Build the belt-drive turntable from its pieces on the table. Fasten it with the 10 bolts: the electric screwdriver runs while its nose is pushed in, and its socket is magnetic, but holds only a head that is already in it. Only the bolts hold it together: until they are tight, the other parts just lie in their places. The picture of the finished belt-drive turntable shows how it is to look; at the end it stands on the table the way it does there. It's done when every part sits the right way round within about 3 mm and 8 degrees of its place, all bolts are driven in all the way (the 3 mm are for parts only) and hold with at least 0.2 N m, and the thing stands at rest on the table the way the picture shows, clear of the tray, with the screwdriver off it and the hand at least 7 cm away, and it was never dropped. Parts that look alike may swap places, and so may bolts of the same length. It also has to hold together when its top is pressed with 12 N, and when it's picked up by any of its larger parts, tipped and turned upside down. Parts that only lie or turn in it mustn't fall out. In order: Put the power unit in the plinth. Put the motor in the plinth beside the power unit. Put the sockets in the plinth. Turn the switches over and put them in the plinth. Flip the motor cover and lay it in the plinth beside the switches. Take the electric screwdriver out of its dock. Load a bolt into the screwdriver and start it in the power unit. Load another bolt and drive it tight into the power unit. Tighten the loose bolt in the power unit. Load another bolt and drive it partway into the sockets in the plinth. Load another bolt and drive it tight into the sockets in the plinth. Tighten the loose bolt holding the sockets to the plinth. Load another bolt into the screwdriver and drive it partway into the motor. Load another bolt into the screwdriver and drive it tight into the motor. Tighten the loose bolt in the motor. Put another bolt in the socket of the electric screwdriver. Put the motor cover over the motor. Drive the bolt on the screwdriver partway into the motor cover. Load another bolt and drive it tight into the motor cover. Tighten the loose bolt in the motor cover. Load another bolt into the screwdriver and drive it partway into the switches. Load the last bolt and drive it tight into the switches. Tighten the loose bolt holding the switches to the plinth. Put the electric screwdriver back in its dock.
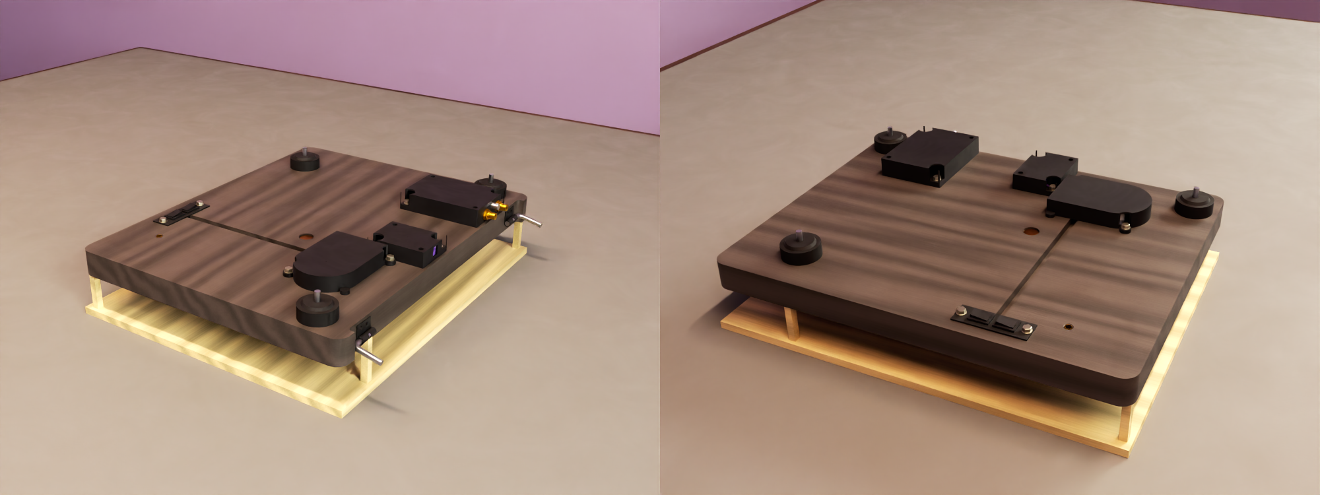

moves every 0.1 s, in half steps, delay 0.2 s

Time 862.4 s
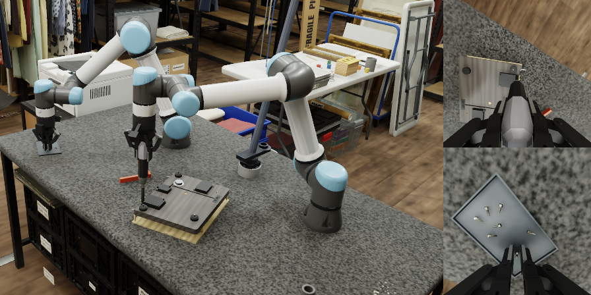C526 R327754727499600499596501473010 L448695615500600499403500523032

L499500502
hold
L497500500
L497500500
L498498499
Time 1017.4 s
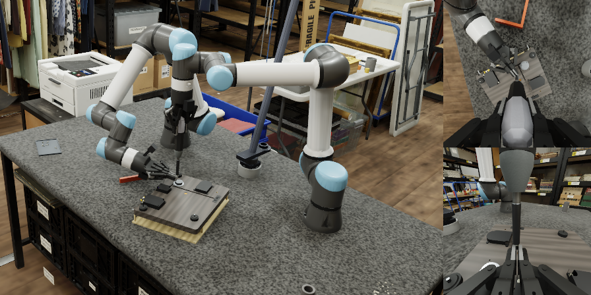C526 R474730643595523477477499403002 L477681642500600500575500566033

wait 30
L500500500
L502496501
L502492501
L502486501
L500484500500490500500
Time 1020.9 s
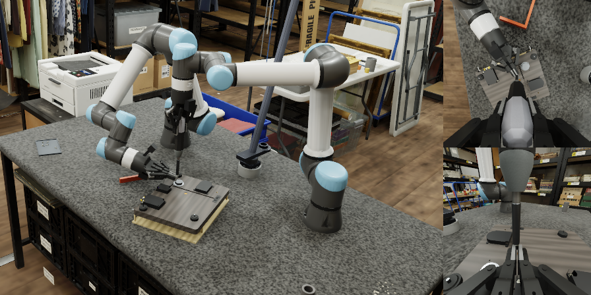C526 R474729643595522477477498403002 L477680643500600500569500572033

L501484498500462500500
L501486498500440500500
L500486500500434500500
R500502500 L500490500500432500500
L500492500500432500500
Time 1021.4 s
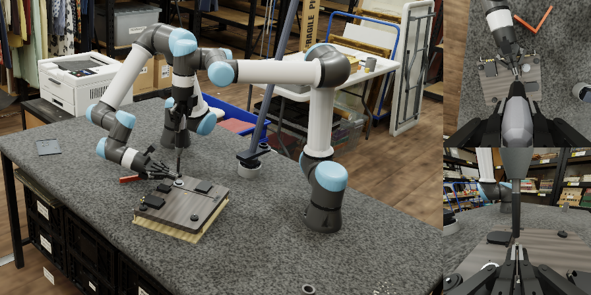C526 R474729643595522477477498403002 L477677642500600500543500590033

L499492502500432500500
L497490500500432500500
L498490499500432500500
L500492500500432500500
L500490500500432500500
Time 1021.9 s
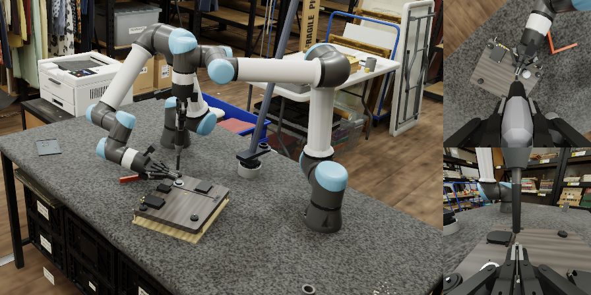C526 R474730643595522477477498403002 L477675643500600500485500599033

L500490500500434500500
L500490500500432500500
L500490500500432500500
L500490500500432500500
L500490500500432500500
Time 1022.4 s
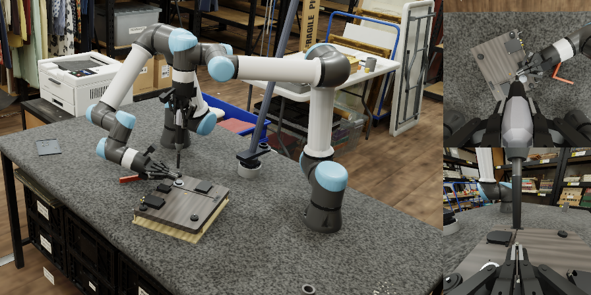C526 R474730643595522477477498403002 L477673643500600499424500564033

L500492500500444500500
L500494500500470500500
hold
hold
hold
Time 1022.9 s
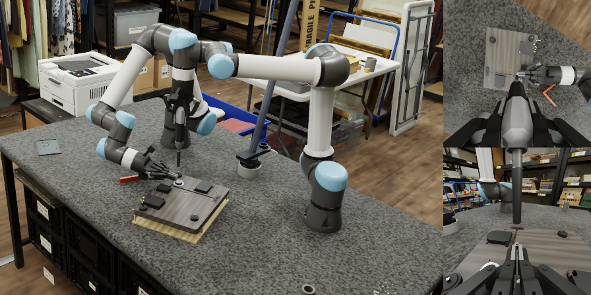C526 R474730643595522477477498403002 L477672643500600499403500524033

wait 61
L500508500
L498522499
L498530499
L500526500
L502520501
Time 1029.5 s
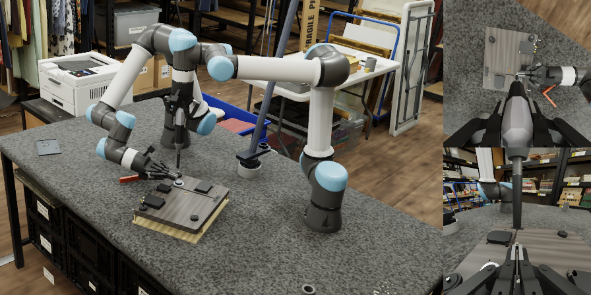C526 R474730643595522477477498403002 L477673643500600499403500524033

L500512503
R500498500 L499506502
L500504500
hold
L500500500
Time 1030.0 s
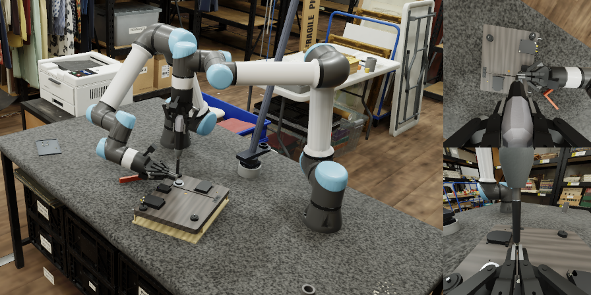C526 R474729643595522477477499403002 L476680643500600499403500524033

hold
L499500502
L500502500
L503500500
L503500497
L497500497
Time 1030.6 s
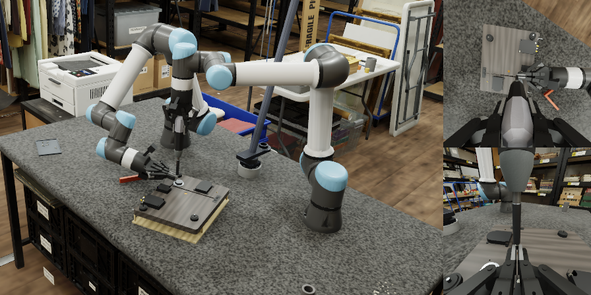C526 R474730643595522477477498403002 L476681643500600499403500524033

hold
L496502502
L499502504
L502502504
L504500501
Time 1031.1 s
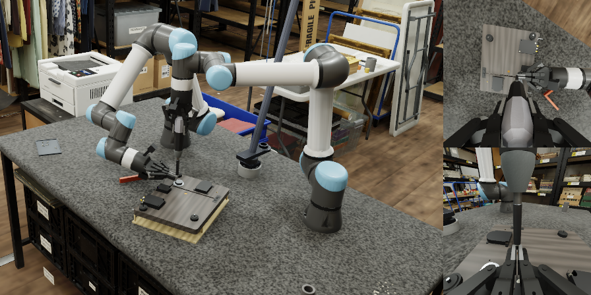C526 R474730643595522477477498403002 L476681642500600499403500524033

L504500498
hold
L497500497
hold
L497502500
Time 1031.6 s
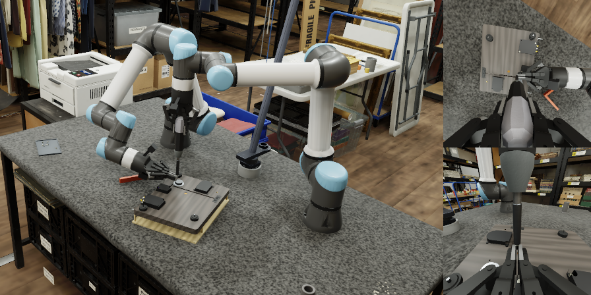C526 R474730643595523477477499403002 L477681643499600499403499524033

L500502503
hold
L502502501
L503502500
L501500498
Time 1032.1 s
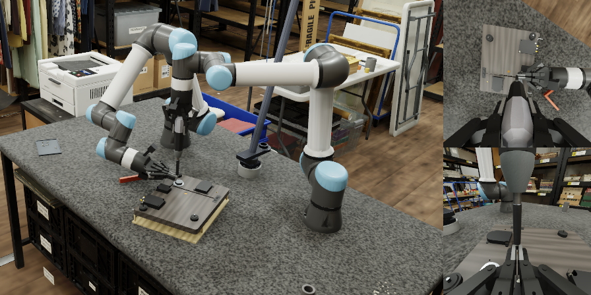C526 R474730643595523477477498403002 L476681643500600498403500524033

L500500497
hold
L499500502
hold
L500502503
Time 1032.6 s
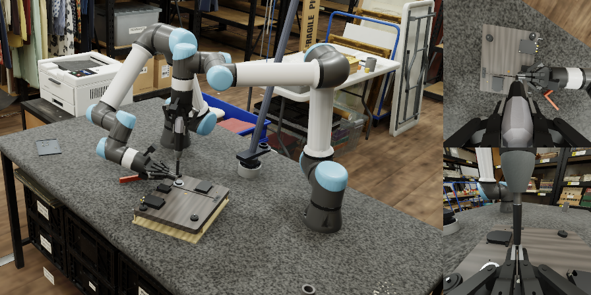C526 R474730643595523477477499403002 L476681642500600499403500524033

hold
L500502500
L500502500500524500500
L500502500500560500500
L500500500500586500500
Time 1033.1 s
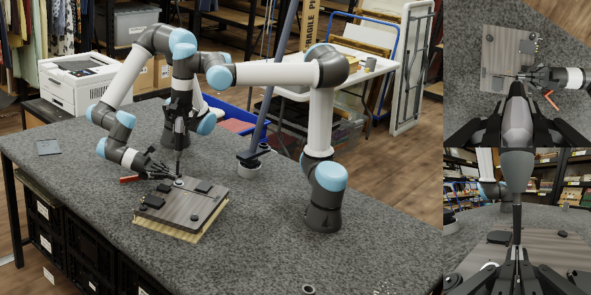C526 R474730643595523477477498403002 L476681643500600498403500524033

L500502500500596500500
L500500500500600500500
L500500500502600501500
L499500502502600501500
L499500502502600501500
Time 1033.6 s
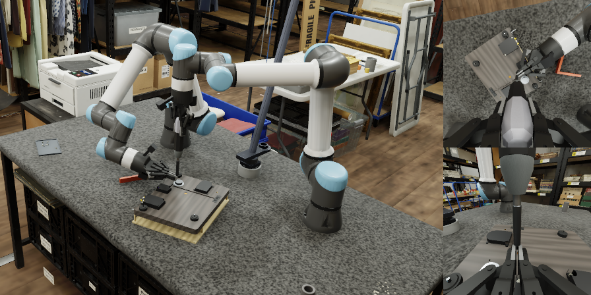C526 R474730643595522477477498403002 L477681643500600499448501585033

L499500502502592501500
L500500500502580501500
L500500500502540501500
L498500499502480501500
L498500499502444501500
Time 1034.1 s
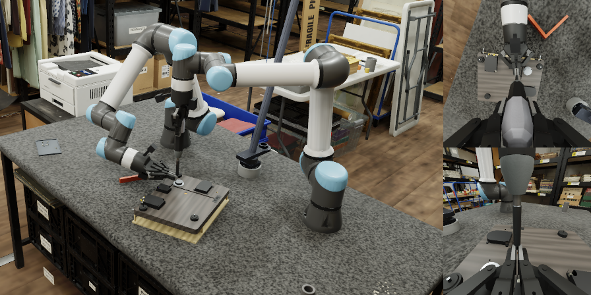C526 R474730643595522477477498403002 L477681643500600499533501594033

L500500500502432501500
L500500500502434501500
L500502500502444501500
L500502500502466501500
L500500500500486500500
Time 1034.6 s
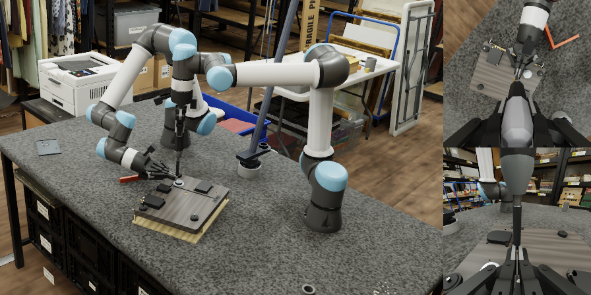C526 R474730643595522477477499403002 L477681643500600499490501600033

hold
hold
hold
hold
hold
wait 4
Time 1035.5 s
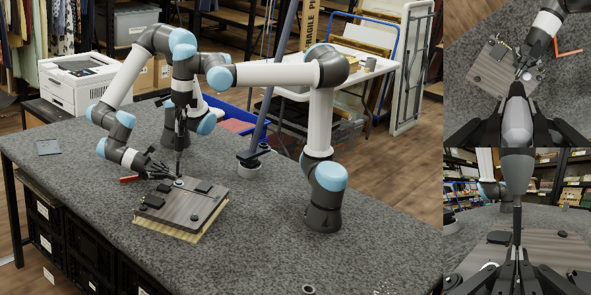C526 R474730643595522477477499403001 L477681642500600499475500597033

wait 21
R500500500500500500514
hold
R500500500500500500492
hold
hold
R500500500500500500497 L499498502
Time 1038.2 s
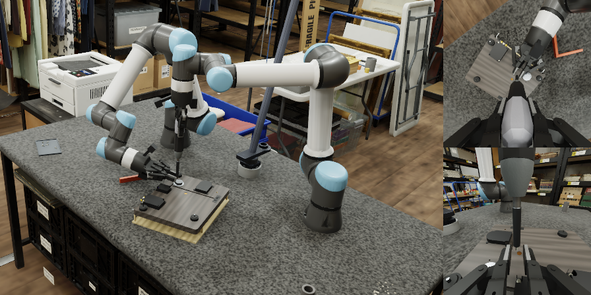C526 R474730642595523477477499403011 L477682642500600500475500597032

hold
R500500500500500500497
R501500498500500500497
R503500500500500500497 L500492500
L499484502
L498472499
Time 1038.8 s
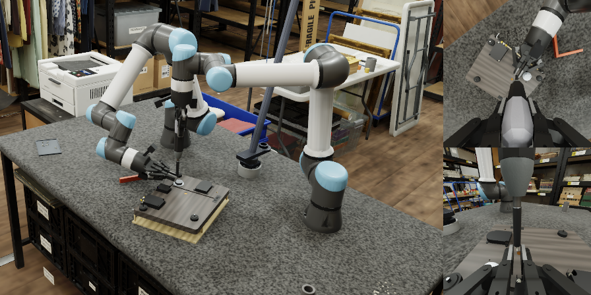C526 R474730642595523477477499403010 L476682643500600499475501597033

L500460500
L501462498
L501470498
L500484500
L500492500
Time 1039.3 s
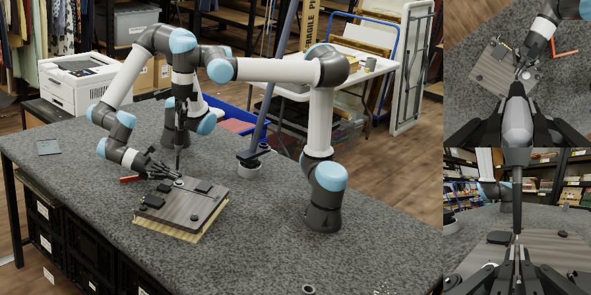C526 R474730642595523477477499403005 L476674643500600500475500597033

hold
hold
hold
hold
hold
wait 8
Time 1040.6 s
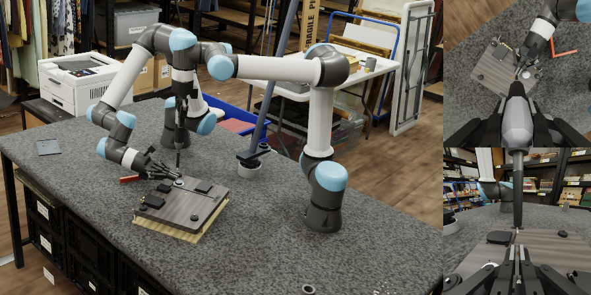C526 R474730642595523477477499403005 L476673642500600500475500597033

hold
hold
hold
hold
hold
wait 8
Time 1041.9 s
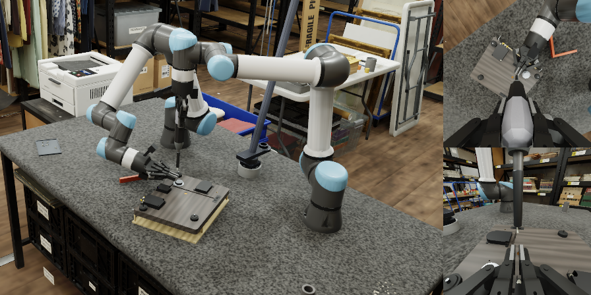C526 R474730642595523477477499403005 L476673642500600500475500597033

hold
hold
hold
hold
hold
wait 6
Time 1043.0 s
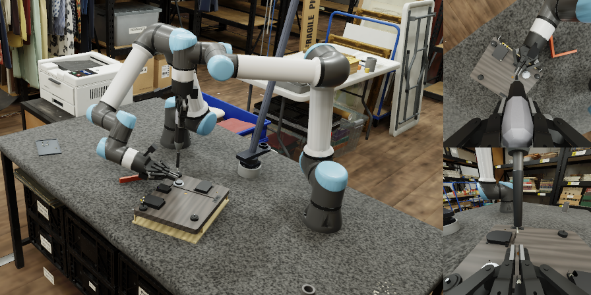C526 R474730642595523477477499403005 L476673642500600500475500597033

hold
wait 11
R497500500
R496498502
R493498502
R489500504
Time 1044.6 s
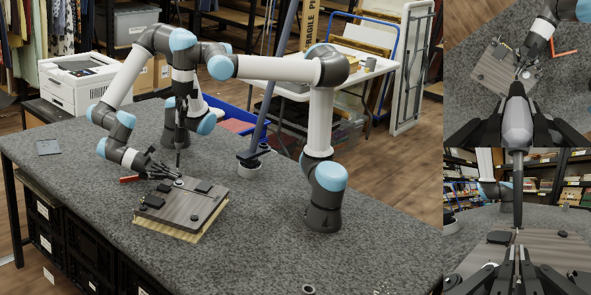C526 R474730642595523477477499403005 L476673642500600500475500597033

R481500507 L500500503500496500500
R471500512500500503500 L500504506500490500500
R459504520501500508500 L501508511500480500500
R450506530501500511500 L501514517500468500500
R437508541502500515500 L500518524500458500500
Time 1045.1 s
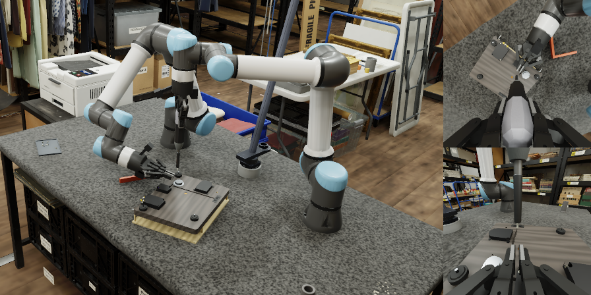C526 R469730644594523477477499403005 L476673643500600500472500596033

R428510551501498520500 L501522530500450500500
R421510553501498523500 L502526531500444500500
R418510553503498524503 L501528530500442500500
R417510552503496524500 L501526530502442501500
R416510554503496524500 L502524528502442501500
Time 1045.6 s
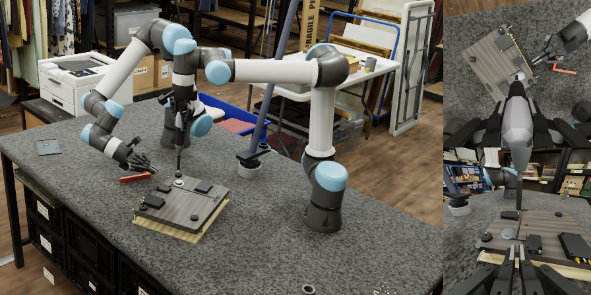C526 R451732656590538477477496403005 L477679650500600499435501576033

R417510555503496524500 L503520527500448500500
R416510556503496524500 L502520525500456500500
R416510556503496524500 L501514520500468500500
R413512557504496525500 L501508514500478500500
R413512554504498525500 L499502507500488500500
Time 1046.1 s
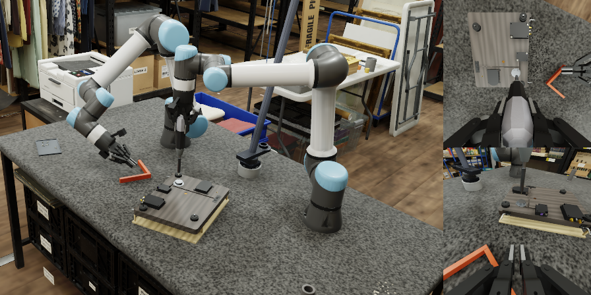C526 R430735669581555479480493402007 L477686657500600499407500538033

R413512554503496524505
R413510554504496522500
R411508555506496524496
R411508555504496525500
R416512554503496524500
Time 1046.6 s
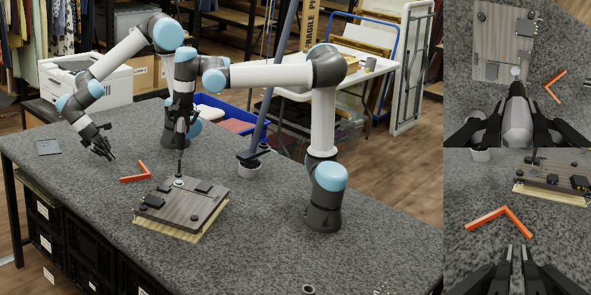C526 R404738686566573483483492402012 L477688659500600499403500524033

R416512554503496524500
R416510554506496524500
R415508551506496524500
R411508550504496525500
R411508553506496524506
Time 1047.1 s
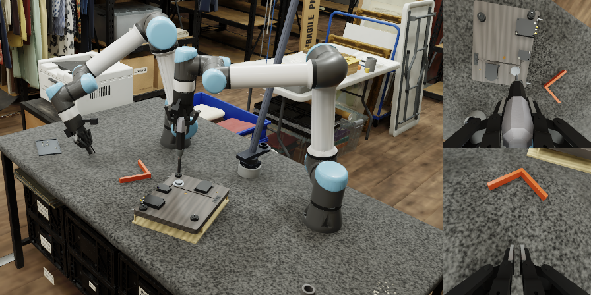C526 R380740701549586487488492401008 L477688659500600499403500524033

R412510558506496524500
R413512557504496525500
R414512555504496525497
R416510554506496524500
R414510552506496524500
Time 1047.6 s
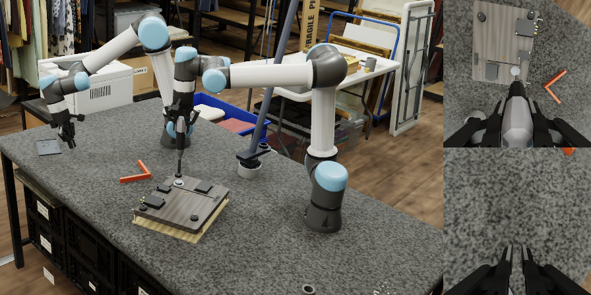C526 R356743716530595492493494400014 L477688659500600499403500524033

R416512554506496524500
R418510553506496524500
R427508547506496521500
R439506539504496517500
R452504527504498514500
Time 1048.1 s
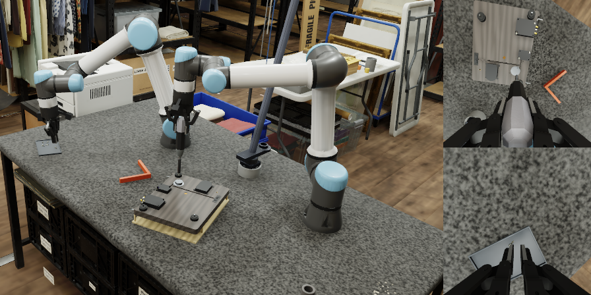C526 R333745731510599497497497400011 L477688659500600499403500524033

R467502519504498511500
R481502513502498507500
hold
R498500499
hold
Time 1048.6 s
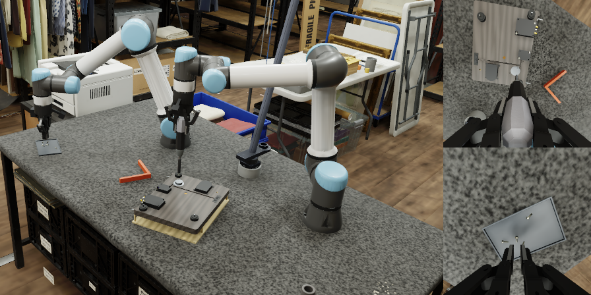C526 R321746739499600500499500400011 L477688659500600499403500524033

hold
hold
hold
hold
hold
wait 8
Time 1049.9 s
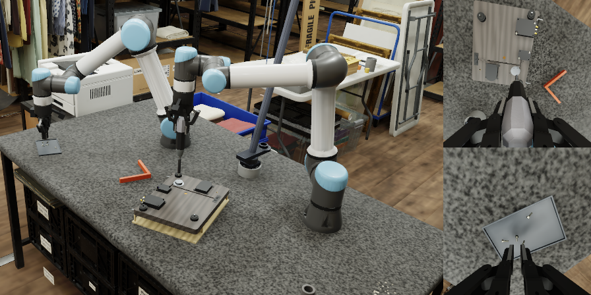C526 R321746739499600500499500400011 L477688659500600499403500524033

hold
hold
hold
hold
hold
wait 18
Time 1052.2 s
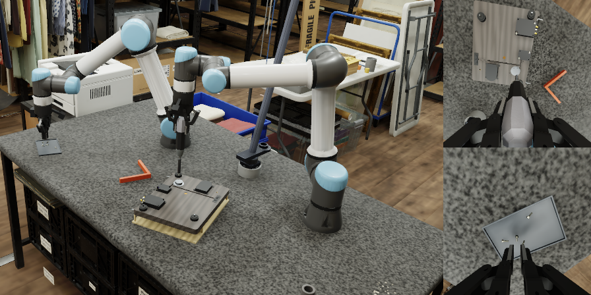C526 R321746739499600500499500400011 L477688659500600499403500524032

hold
hold
hold
hold
hold
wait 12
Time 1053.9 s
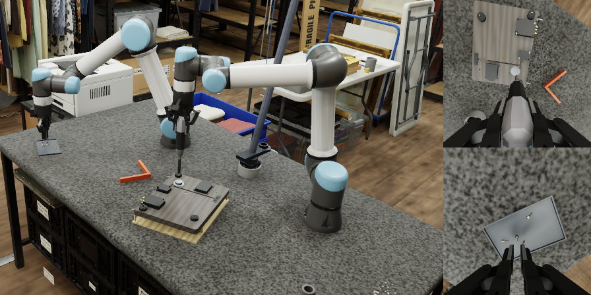C526 R321746739499600500499500400011 L477688659500600499403500524032

hold
hold
hold
hold
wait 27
R503504500 L500502500
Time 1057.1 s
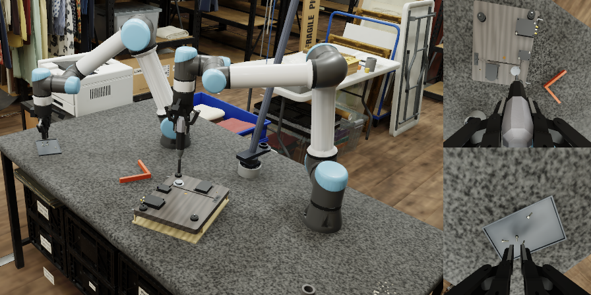C526 R321746739499600500499500400011 L477688659500600499403500524032

R506512500500496500500 L500506503
R508522499500492500500 L500512503
R513528501500490500500 L500516503
R513528501499492502500 L500516503
R509520502499494502500 L500510503
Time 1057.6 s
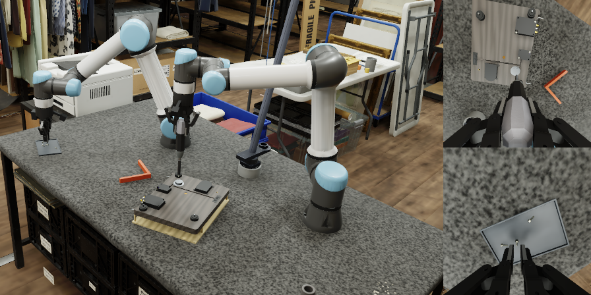C526 R322749739499600500503500400011 L477690660500600499403500524032

R504512501500496500500 L502508501
R502508501 L500506500
R500506500 L500504500
R500504500
R500502500 L500500500
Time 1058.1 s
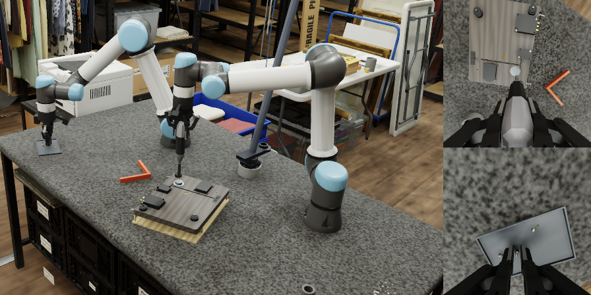C526 R324754739498600500508500400011 L477694660500600499403500524032

R502504501 L498500499
L498502499
R500504500500500500496
L502500501
L502502501
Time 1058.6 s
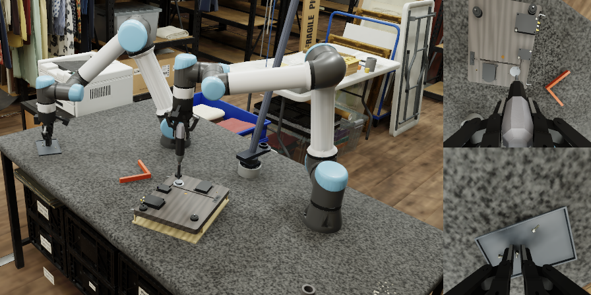C526 R324754739498600500508500400010 L477695660500600499403500524032

R503494500500500500497
R504490501
R508496499
R517502499
R521500497
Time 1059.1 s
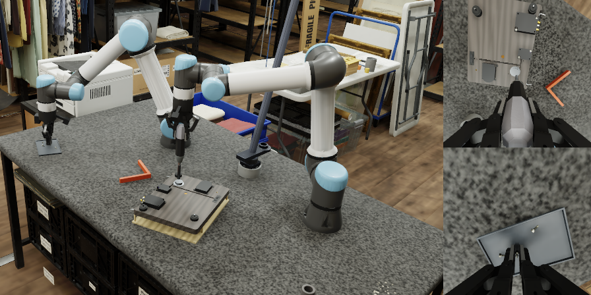C526 R325753739498600500508500400006 L477695660500600499403500524032

R523500499
R518502500
R510502501
R504502501
R503502500500500500504
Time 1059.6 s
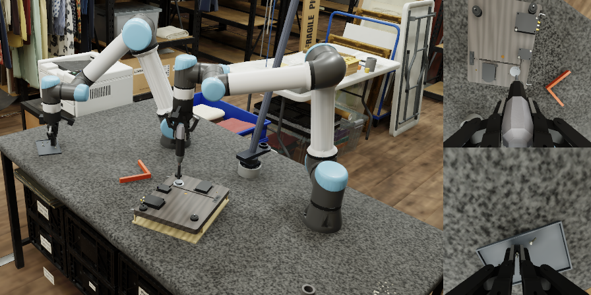C526 R330754739498600500508500400006 L477695660500600499403500524032

hold
hold
hold
hold
hold
